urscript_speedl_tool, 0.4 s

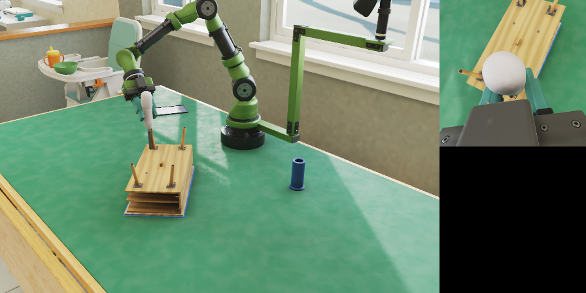R -230 521 1349, 36 70 -62, -86 0 -51, 33. Camera 717, 0 42 91, 100 0 0

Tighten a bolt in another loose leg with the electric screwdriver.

speedl(in_tool([0.000, 0.000, 0.000, 0.00, 0.00, 0.00]), a=5)
rq_move(255)
